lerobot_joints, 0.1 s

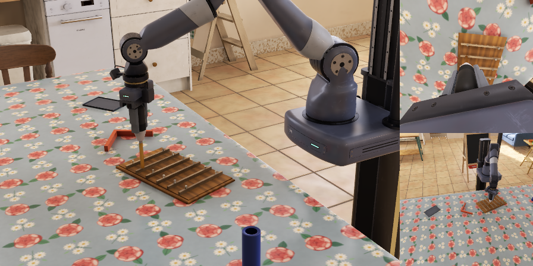R joints 16 52 63 0 65 35, 600 -150 149, 0 0 -100, -77 -64 0, 36. Torso joints 499. Base. Camera 1099 1287 773, -39 -83 -40, -90 44 -3
{"j1.pos": 15.6, "j2.pos": 52.3, "j3.pos": 62.7, "j4.pos": 0.0, "j5.pos": 65.0, "j6.pos": 34.9, "grip.pos": 33, "t1.pos": 499.1, "forward.pos": 0.0, "left.pos": 0.0, "turn_left.pos": 0.0}

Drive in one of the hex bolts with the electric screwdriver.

{"j1.pos": 15.6, "j2.pos": 53.3, "j3.pos": 63.7, "j4.pos": 0.2, "j5.pos": 63.0, "j6.pos": 34.8, "grip.pos": 0, "t1.pos": 498.1, "forward.pos": -0.1, "left.pos": 0.1, "turn_left.pos": 0.0}
